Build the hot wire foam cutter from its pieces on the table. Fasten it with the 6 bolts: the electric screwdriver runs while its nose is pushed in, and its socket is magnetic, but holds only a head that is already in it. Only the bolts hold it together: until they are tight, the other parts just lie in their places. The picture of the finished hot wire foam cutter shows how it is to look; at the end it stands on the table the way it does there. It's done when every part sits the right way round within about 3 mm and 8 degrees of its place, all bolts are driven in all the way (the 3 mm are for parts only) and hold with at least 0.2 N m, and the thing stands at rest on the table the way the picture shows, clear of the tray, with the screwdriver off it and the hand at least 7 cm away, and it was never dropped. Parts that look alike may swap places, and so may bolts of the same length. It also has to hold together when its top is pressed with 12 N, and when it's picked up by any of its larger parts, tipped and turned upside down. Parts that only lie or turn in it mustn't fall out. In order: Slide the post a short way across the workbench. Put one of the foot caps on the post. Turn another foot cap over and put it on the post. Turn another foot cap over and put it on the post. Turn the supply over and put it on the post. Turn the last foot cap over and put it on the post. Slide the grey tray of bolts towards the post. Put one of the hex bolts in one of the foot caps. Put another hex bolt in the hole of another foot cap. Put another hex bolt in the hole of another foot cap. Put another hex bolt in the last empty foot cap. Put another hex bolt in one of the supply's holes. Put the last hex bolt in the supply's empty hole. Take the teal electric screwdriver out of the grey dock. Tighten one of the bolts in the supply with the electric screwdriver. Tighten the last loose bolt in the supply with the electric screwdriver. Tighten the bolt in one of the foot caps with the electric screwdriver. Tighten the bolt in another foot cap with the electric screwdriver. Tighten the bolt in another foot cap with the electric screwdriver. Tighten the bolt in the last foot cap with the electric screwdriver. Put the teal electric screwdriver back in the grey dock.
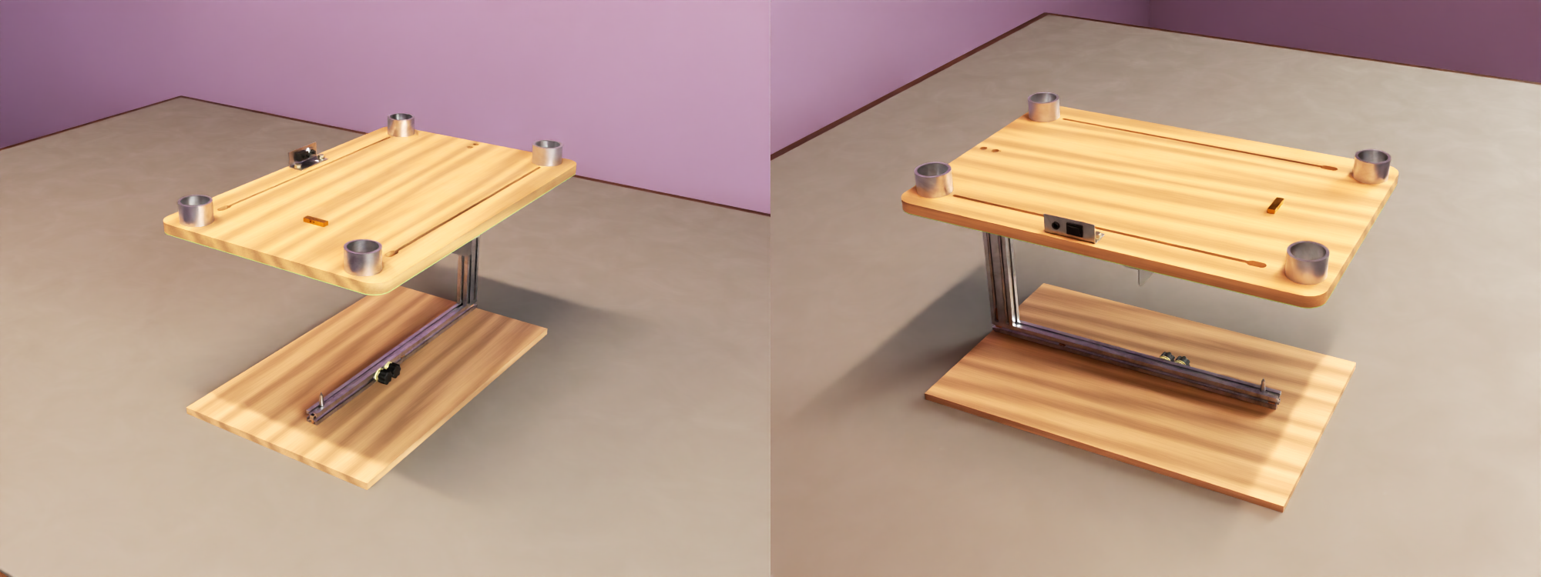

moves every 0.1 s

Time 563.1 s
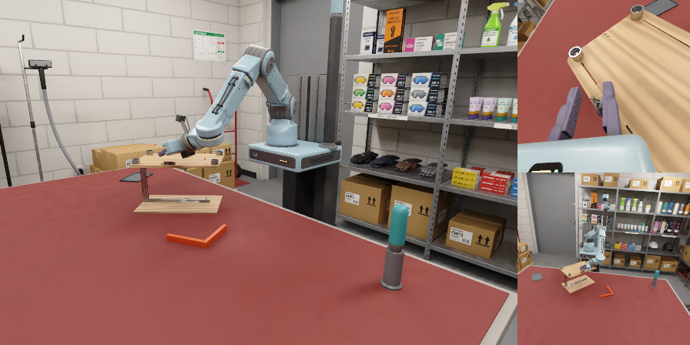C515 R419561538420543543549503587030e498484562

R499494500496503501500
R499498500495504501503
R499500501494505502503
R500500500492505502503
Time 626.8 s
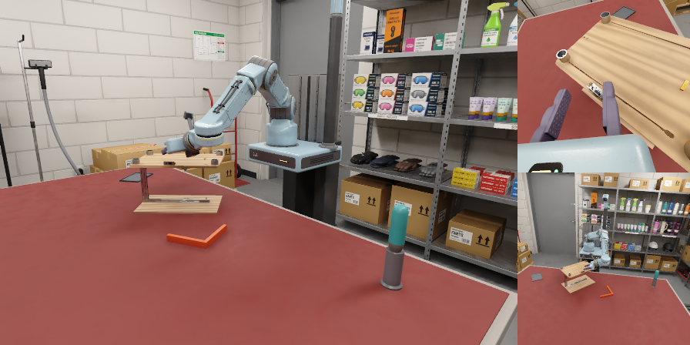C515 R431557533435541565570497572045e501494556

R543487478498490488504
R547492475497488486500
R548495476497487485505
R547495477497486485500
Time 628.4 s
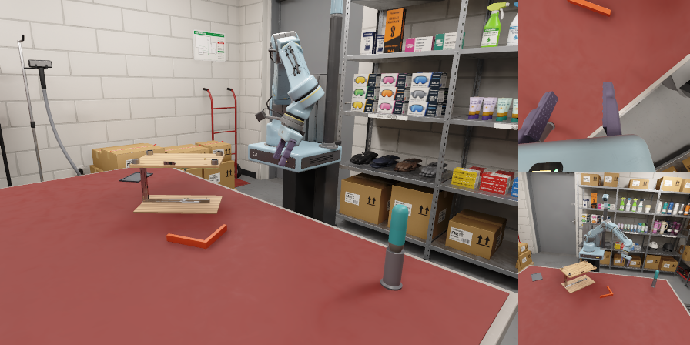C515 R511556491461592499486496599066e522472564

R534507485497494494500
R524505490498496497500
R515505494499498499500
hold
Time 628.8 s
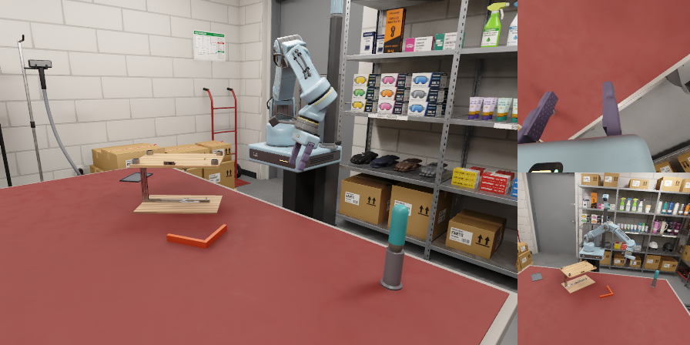C515 R523559486466594493480500598066e526475562

R501501499
R500500500
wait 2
B500503500
B500511500
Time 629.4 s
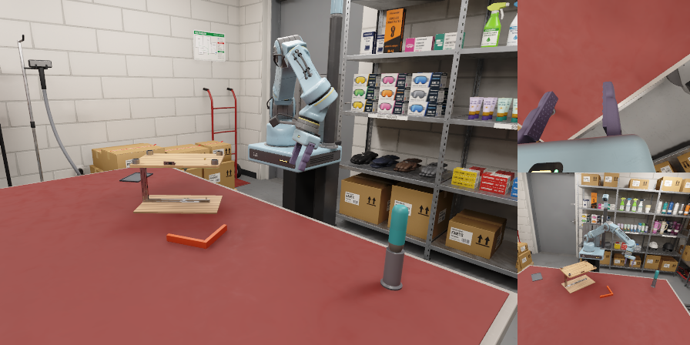C515 R523559486466594493480500598066e526476561

B500523500
B500534500
B500544500
B500551500
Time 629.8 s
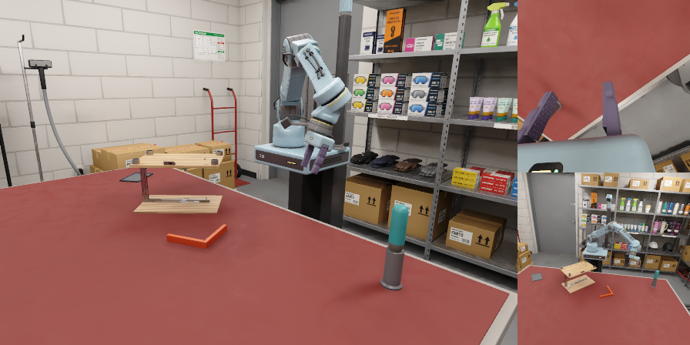C515 R532559475466594493480500598066e535476551

B500557500
B500562500
B500564500
B500564500
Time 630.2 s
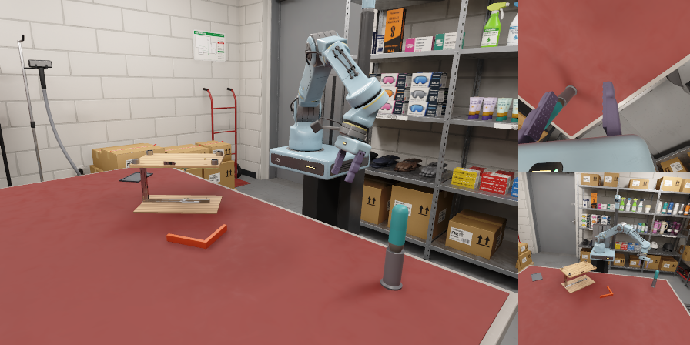C515 R550559456466594493480500598066e553476532

B500561500
B500557500
B500551500
B500543500
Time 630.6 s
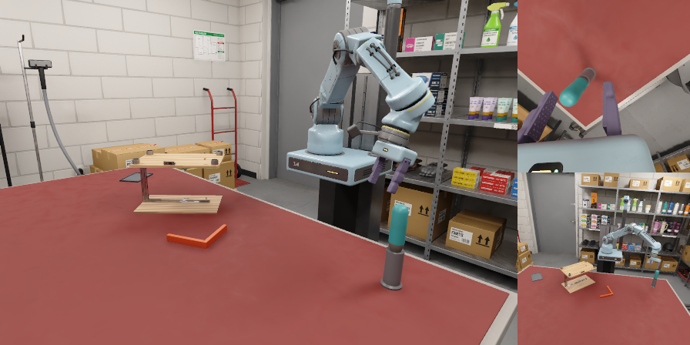C515 R567559437466594493480500598066e570476513

B500533500
B500523500
B500511500
hold
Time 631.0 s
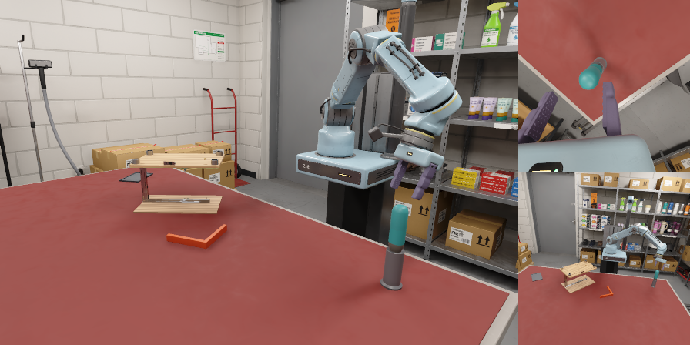C515 R574559429466594493480500598066e577476505

hold
hold
hold
hold
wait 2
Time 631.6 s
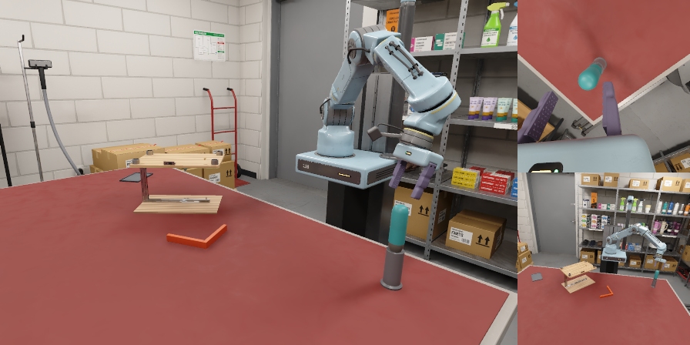C515 R574559429466594493480500598066e577476505

hold
hold
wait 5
R500501500500500500497
R500506499
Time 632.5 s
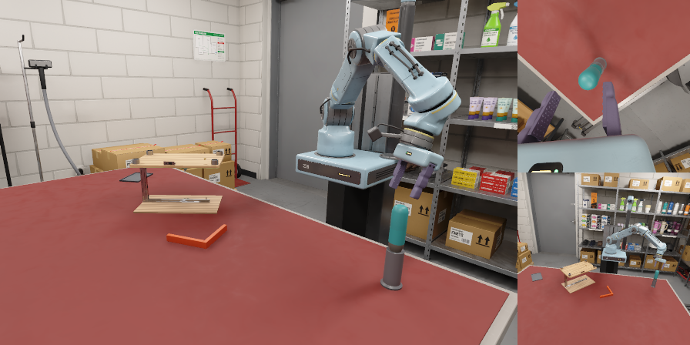C515 R574559429466594493480500598063e577476505

R499512498500500500494
R498519497
R497525496500500500495
R498527496
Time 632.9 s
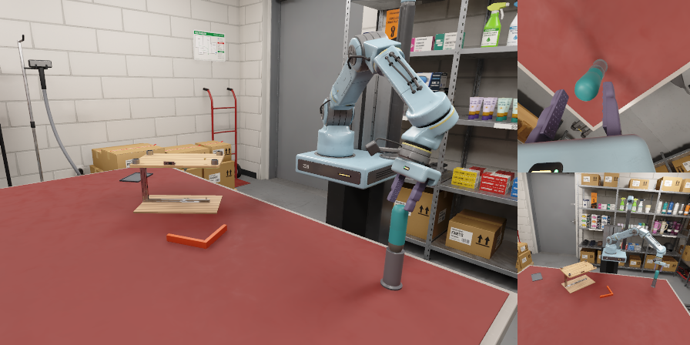C515 R573566428466594493480500598050e576480503

R499526496500500499497
R501524496
R501522496
R502517497
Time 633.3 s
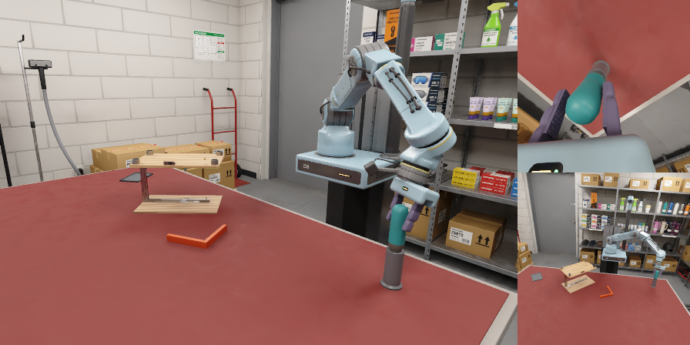C515 R573578426467594494480500598047e576488499

R502511497
R501505498
hold
R500500500500500500460
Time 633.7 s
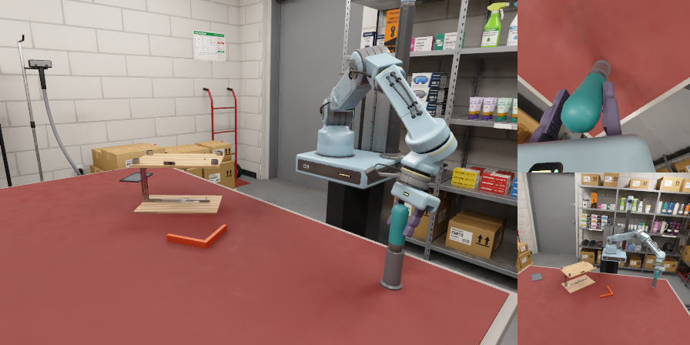C515 R573580426467594494480500598047e577490498

R500500500500500500460
R500500500500500500460
R500500500500500500465
hold
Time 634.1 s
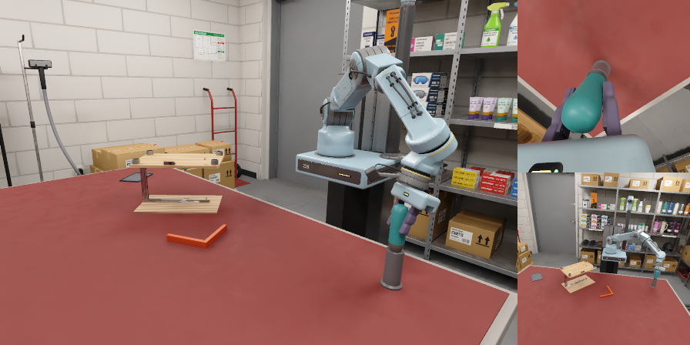C515 R573580426467594494480499598034e577490498

R500499500
hold
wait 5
R500499500499500500500
hold
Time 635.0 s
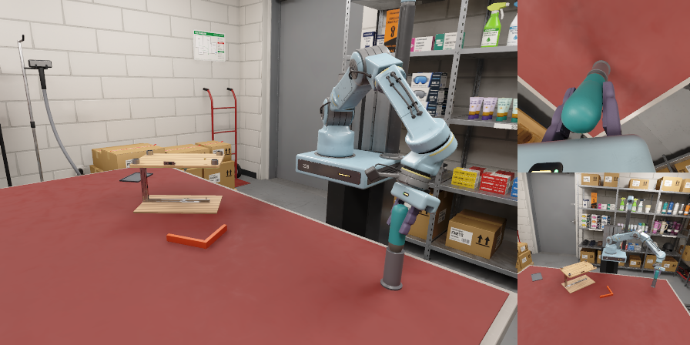C515 R573580426467594494480500598034e577490498

hold
hold
hold
hold
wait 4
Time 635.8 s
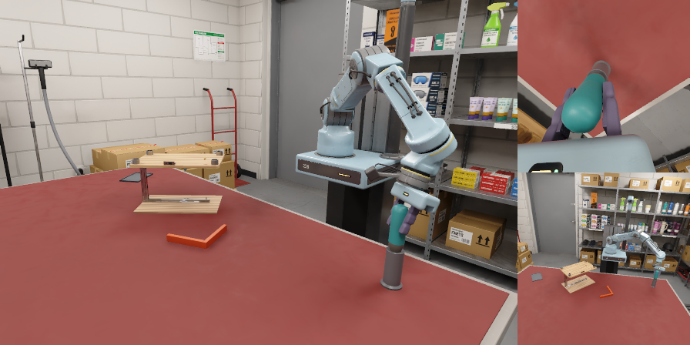C515 R573580426467594493480500598034e577490498

hold
hold
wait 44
R500497499
R500492499
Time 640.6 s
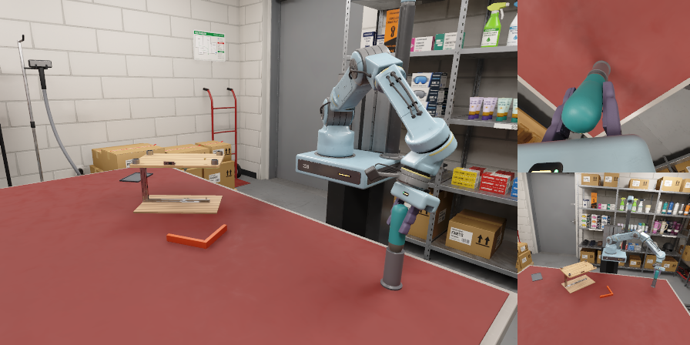C515 R573580426467594494480500598034e577490498

R499484500
R499477501
R500472500
R501469499
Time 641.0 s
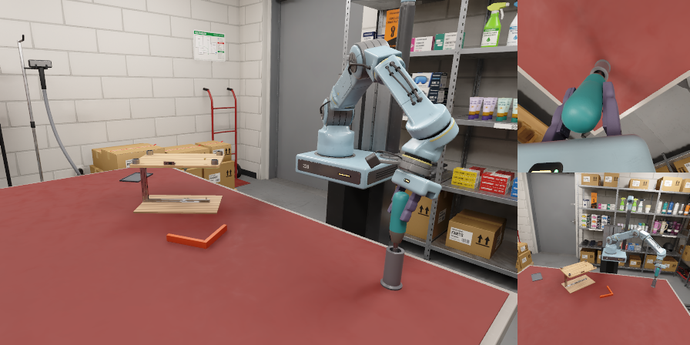C515 R573571426467594493480500598034e577485500

R501466500
R501461501
R499462502
R494468503
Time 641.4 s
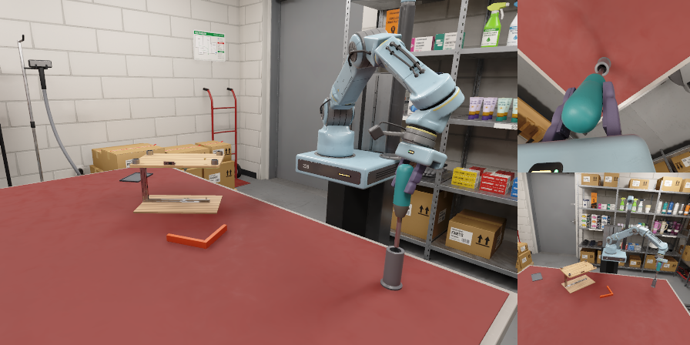C515 R573557426467594493480500598034e577477504

R487475506500501500500
R479479512500503500500
R470478516500506500500
R462478520500508500500
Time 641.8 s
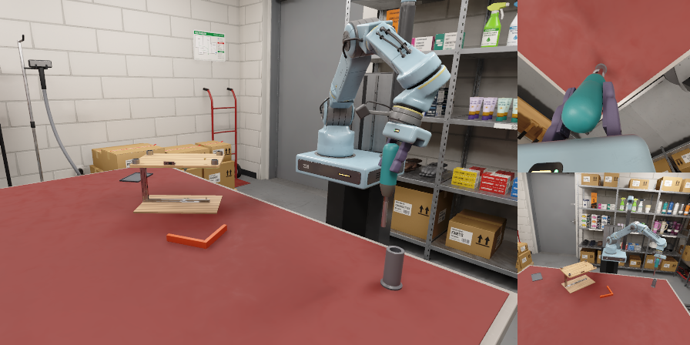C515 R565545431467594495484500599034e573469510

R458481523500509500500
R457483524500509500500
R457485524500510500500
R456487524500511500500
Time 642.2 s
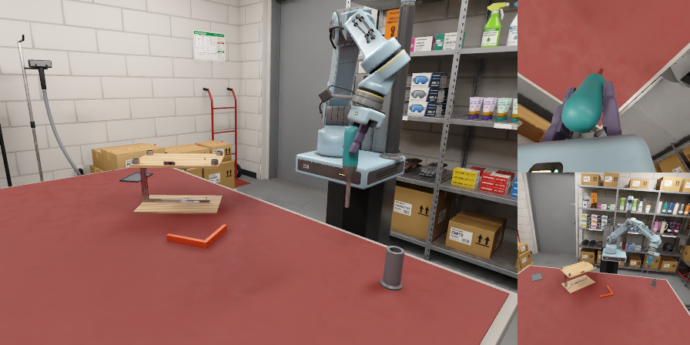C515 R546538441466594499498500600034e564461518

R456487525500511500500
R457488524500510500500
R457490523500510500500
R455491524500511500500
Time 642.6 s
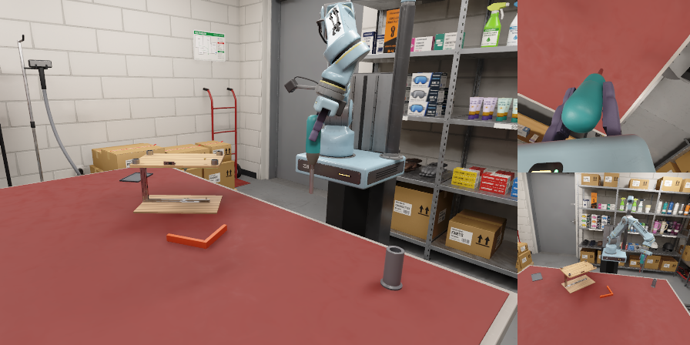C515 R527533452467594505514500599034e556456525

R455492524500511500500
R455492524500510501500
R455493525500510501500
R455494525500510500500
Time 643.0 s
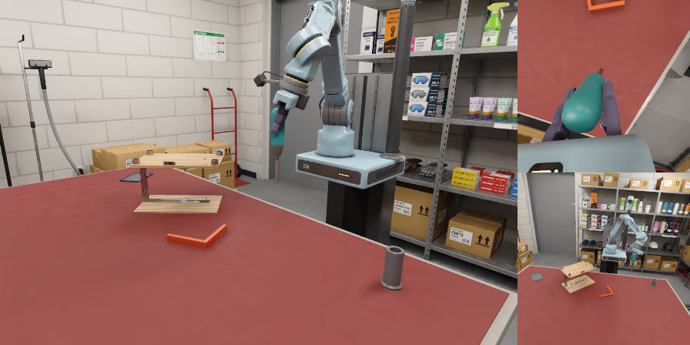C515 R508531463467594510530500595034e549454530

R455494526500510500500
R454496526500510500500
R457499525500508500500
R463502521500506500500
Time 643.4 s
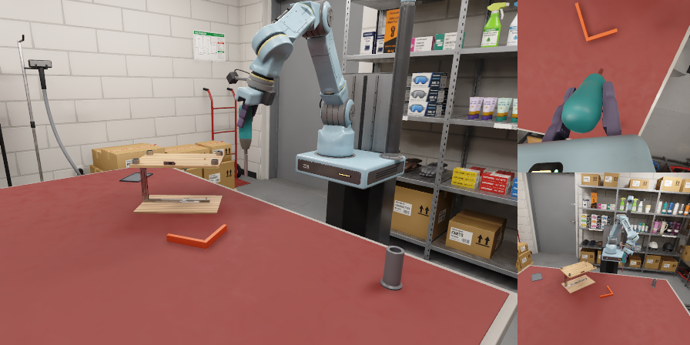C515 R488529475470594515543499590034e541454535

R471503516500504501500
R481503510500502501500
R489501506
R495500502499501500500
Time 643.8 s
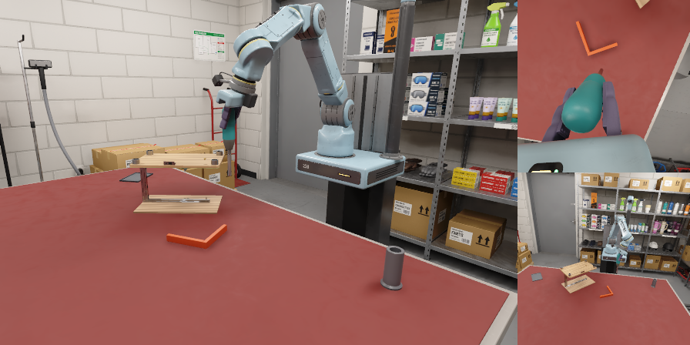C515 R479531480470594516547500588034e537456536

hold
R500499500500500500500
hold
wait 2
B500496500
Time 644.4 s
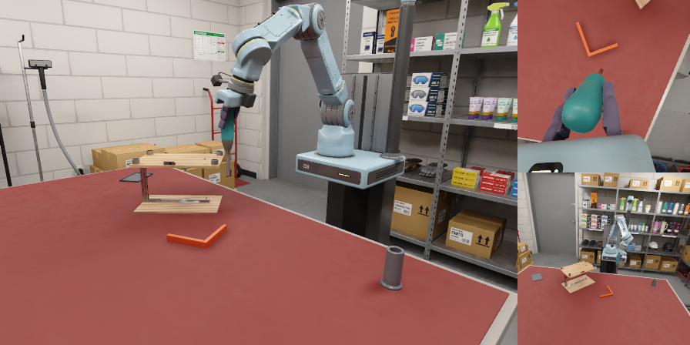C515 R478531480470594516547500588034e536456536

B500487500
B500475500
B500464500
B500455501
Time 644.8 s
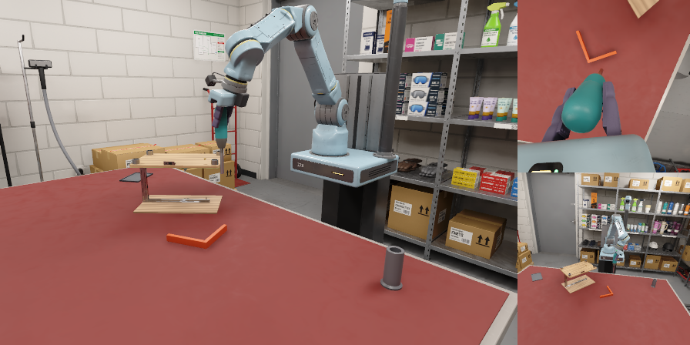C515 R472531487470594516547500588034e530456543

B500448501
B500441500
B500438500
B500436501
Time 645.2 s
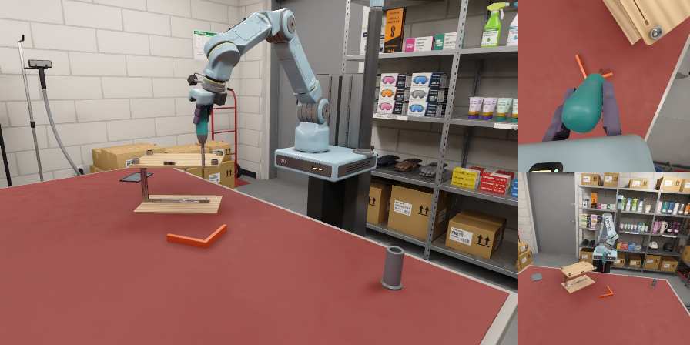C515 R458531503470594516547500588034e513456561

B500437501
B499440500
B499444500
B500450500
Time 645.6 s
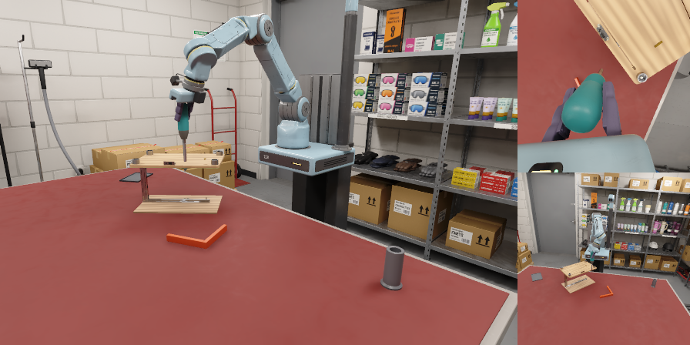C515 R438531525470594516547500588034e496456581

B500457501
B500467501
B500478500
B500489500
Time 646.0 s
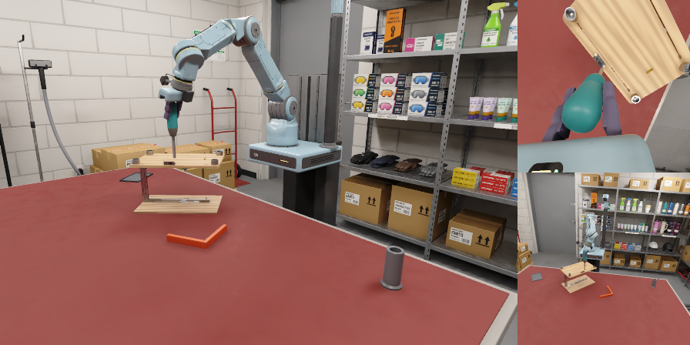C515 R428531536470594516547500588034e486456592

hold
hold
hold
hold
